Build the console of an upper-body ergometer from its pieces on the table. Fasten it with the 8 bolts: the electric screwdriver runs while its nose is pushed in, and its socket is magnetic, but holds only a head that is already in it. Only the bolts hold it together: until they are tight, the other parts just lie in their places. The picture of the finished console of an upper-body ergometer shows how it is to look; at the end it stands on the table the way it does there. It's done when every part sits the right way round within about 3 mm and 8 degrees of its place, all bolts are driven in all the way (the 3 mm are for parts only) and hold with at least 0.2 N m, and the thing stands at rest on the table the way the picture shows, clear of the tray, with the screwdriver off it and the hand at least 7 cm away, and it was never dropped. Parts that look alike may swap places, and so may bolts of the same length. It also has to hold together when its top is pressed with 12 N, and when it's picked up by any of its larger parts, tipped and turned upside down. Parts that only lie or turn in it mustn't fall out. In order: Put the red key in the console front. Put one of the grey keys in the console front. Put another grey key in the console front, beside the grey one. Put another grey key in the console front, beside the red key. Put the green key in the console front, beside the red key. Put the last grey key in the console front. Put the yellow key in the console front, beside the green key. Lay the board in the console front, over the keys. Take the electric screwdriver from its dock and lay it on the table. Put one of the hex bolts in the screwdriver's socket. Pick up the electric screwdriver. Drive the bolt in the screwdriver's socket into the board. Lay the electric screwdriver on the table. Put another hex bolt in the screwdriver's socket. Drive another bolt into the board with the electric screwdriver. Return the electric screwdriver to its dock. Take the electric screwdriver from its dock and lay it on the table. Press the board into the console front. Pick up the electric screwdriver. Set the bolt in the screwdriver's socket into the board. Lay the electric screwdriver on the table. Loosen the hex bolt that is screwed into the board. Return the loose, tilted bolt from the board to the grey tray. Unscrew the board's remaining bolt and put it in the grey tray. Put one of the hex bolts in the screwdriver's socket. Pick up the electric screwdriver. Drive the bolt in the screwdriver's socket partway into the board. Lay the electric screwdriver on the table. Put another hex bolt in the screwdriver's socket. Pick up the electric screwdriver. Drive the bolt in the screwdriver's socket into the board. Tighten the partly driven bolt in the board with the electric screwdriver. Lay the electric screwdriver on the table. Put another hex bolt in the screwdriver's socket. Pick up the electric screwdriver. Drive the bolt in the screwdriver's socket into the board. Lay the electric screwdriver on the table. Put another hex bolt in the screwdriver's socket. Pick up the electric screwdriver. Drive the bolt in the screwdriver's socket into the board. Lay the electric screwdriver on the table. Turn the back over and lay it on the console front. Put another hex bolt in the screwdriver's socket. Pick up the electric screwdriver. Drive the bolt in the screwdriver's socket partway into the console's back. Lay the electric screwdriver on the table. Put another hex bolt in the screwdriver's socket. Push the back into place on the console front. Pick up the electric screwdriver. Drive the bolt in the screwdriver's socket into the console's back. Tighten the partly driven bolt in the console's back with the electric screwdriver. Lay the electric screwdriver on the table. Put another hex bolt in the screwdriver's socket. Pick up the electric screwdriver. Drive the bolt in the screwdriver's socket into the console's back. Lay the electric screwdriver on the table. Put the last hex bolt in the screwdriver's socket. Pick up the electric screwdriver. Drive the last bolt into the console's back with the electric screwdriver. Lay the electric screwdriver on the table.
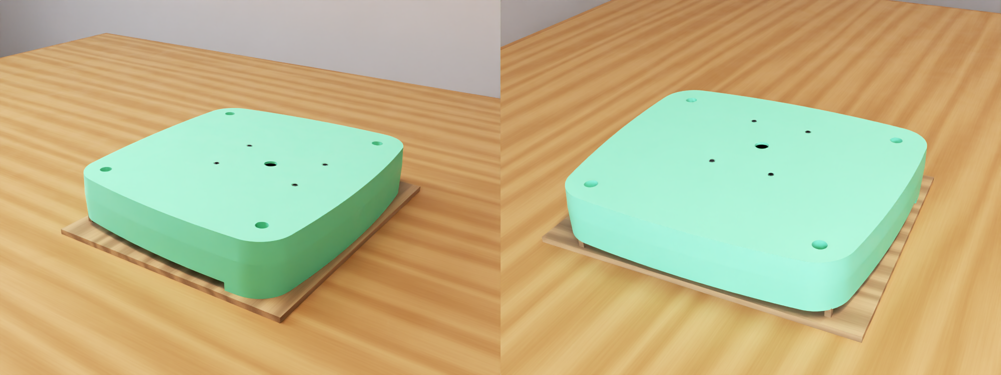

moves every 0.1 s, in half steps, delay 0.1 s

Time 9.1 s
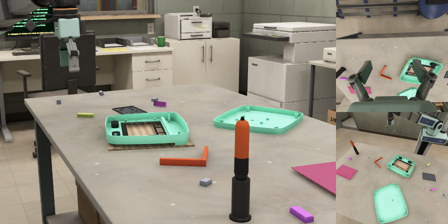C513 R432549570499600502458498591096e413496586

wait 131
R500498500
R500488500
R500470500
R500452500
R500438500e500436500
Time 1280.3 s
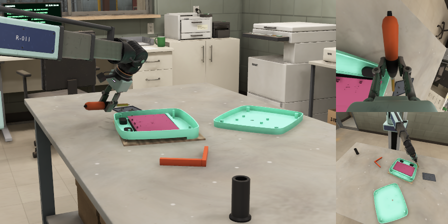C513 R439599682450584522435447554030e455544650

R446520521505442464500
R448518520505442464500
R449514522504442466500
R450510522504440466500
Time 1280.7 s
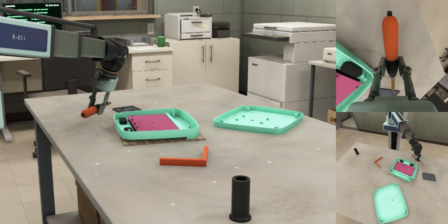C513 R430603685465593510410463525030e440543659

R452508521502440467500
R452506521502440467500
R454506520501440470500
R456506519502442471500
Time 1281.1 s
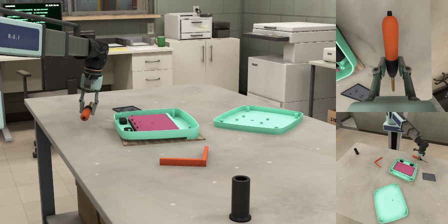C513 R423605689482598502402482490030e424542665

R460510518500446472500
R471518514500460478500
R481530507499474487500
R494538502
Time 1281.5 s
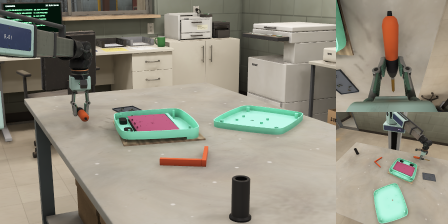C513 R417607692497600499408497461030e410543669

R498542501
R500534500
R500524500
R500514500
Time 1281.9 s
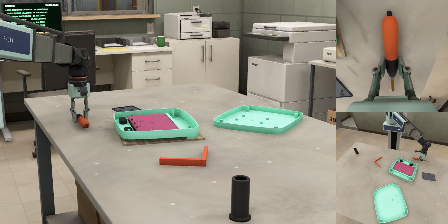C513 R416614692498600499409498458030e409549670

hold
hold
hold
hold
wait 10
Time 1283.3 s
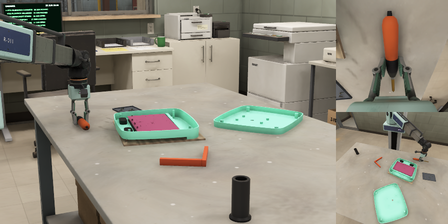C513 R416615692498600499409498459030e409550670

hold
hold
hold
hold
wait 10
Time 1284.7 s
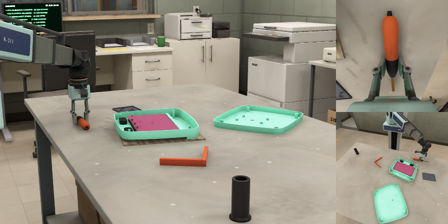C513 R416615692498600499409498459030e409550670

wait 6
R500502500502500499515
hold
hold
hold
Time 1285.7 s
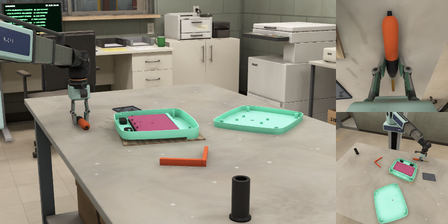C513 R416615692499600499409499458042e408550670

R500496500
R500480500
R504462499
R513446489
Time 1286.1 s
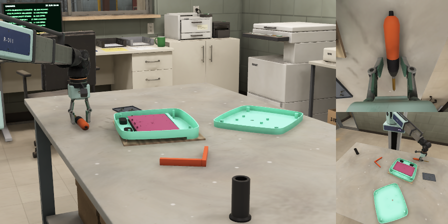C513 R416614692499600500409499458045e408550670

R529440476498502501508
R556454452500506500500
R578474431498508501512
R595488418500510500500
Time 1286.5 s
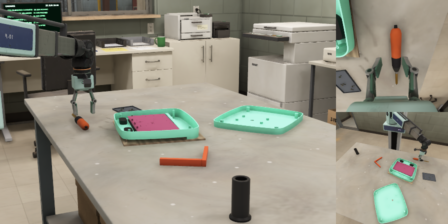C513 R423605687498600499408498460057e412542666

R598492417500512500506
R598492417499512498500
R598490417497512499504
R598492415497510499500
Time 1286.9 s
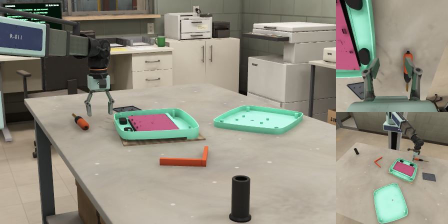C513 R440603673498600499406498466068e426540653

R598492415497510499505
R593494414499510498500
R585492422499510498500
R566494438499508498500
